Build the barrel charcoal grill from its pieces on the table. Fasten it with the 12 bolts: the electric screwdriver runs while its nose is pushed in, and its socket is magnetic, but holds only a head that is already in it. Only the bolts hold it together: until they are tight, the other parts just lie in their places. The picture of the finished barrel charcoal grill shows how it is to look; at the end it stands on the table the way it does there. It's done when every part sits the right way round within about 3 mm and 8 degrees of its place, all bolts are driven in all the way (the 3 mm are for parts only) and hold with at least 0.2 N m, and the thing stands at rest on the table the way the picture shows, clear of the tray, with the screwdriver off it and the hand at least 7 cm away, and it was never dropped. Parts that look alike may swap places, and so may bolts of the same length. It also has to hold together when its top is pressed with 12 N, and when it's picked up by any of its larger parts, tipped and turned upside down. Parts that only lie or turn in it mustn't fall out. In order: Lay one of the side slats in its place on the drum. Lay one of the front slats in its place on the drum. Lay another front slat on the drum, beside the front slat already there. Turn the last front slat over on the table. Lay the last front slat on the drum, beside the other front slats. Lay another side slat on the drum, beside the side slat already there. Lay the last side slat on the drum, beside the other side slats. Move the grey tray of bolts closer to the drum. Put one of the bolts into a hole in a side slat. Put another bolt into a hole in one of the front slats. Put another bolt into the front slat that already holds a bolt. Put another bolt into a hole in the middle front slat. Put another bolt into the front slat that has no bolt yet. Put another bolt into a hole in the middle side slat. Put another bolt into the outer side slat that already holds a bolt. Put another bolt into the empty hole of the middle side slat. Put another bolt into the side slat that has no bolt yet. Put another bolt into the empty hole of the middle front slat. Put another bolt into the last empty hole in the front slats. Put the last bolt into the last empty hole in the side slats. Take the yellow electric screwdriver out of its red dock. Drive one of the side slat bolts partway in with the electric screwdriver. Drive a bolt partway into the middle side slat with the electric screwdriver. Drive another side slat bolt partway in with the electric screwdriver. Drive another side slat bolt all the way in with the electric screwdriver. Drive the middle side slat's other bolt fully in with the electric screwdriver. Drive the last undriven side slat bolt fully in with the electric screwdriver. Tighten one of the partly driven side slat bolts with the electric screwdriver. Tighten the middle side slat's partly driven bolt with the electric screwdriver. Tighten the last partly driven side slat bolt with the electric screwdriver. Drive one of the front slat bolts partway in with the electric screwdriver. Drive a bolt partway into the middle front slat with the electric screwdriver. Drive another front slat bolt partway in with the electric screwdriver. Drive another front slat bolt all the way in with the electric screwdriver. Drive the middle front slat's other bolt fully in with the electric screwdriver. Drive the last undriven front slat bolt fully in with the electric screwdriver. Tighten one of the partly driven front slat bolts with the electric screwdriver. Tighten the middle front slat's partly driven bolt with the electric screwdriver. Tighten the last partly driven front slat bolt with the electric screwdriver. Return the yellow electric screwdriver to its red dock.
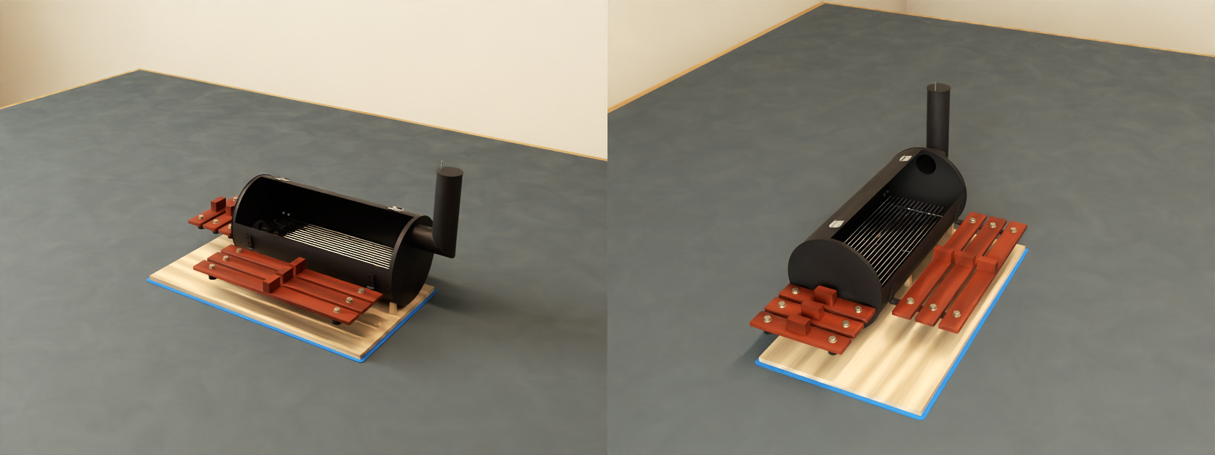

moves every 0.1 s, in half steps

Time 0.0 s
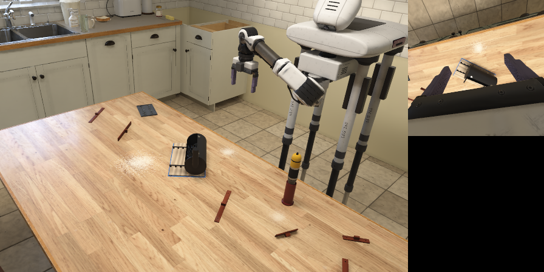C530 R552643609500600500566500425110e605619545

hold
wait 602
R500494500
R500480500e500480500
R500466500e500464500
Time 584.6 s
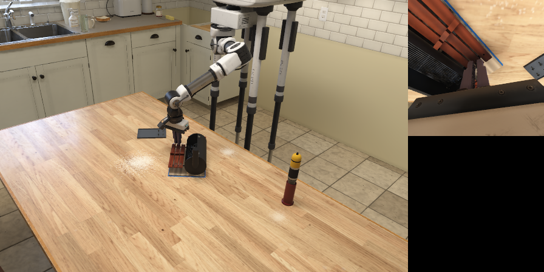C530 R480708592507599512414500551006e547609623

R500512500
R500508500
R500504500
R500502500
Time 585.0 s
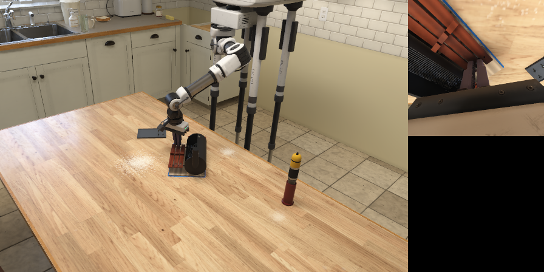C530 R480710592507599512414500551006e546610623

R500502502
R502502502
hold
R502502502504500499500
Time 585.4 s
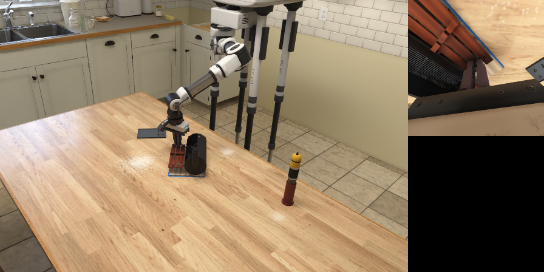C530 R480710592507599512414500551006e547610623

R500502502511500494500
R500502500517500490500
R497504496522500485500
R497504496522500487500
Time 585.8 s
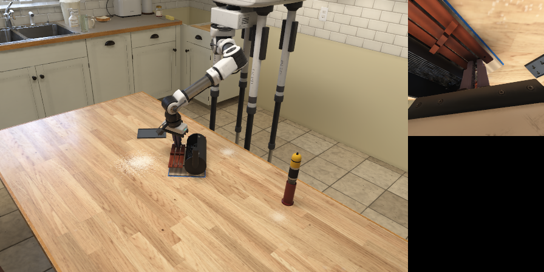C530 R480710592512597521414500551006e541614622

R498502498513500492500
hold
hold
hold
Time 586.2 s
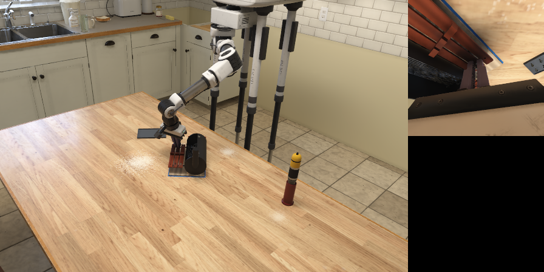C530 R480711591517594529414500551006e537617622

R500500500
R500500500500500500505
hold
hold
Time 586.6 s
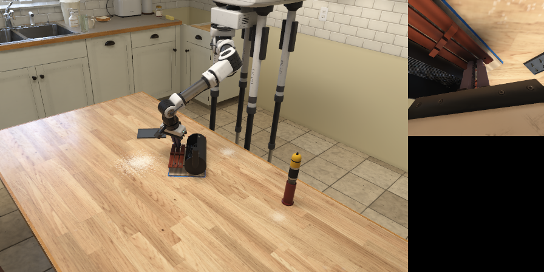C530 R480711591517594528414500551006e537617622

hold
hold
hold
hold
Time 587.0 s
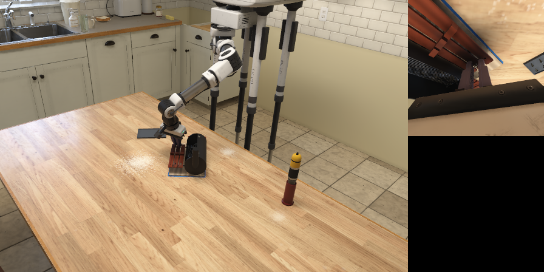C530 R480711591517594528414500551011e537617622

hold
hold
hold
hold
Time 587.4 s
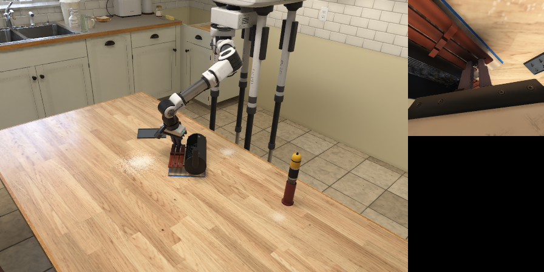C530 R480711591517594528414500551011e537617622

hold
hold
hold
hold
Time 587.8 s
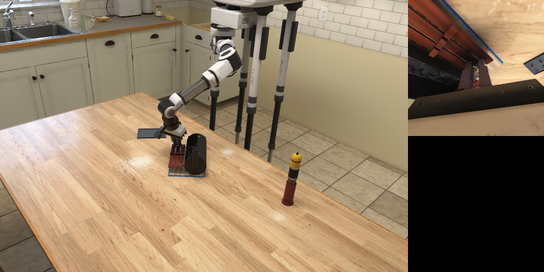C530 R480711591517594528414500551011e537617622

hold
hold
hold
hold
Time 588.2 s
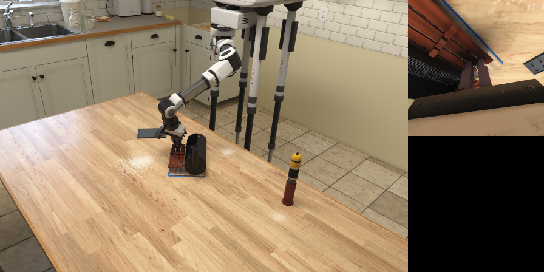C530 R480711591517594528414500551011e537617622

hold
hold
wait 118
R500496500
R500486500
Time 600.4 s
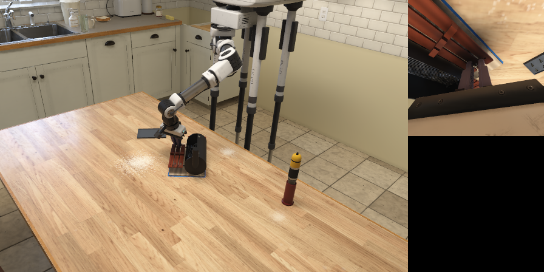C530 R480711591517594528414500551011e537617622

R499480506496498503500
R491480521485492508500
R483486535476486514500
R478490546472484514500
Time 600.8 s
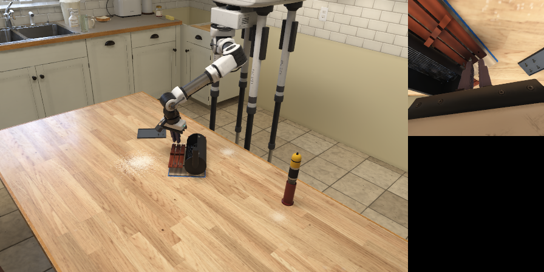C530 R479707594513597522412501547011e543610623

R475496550472484514500
R471498555472484514500
R472498557469482512500e507458509
R472500559469482512500e505478505
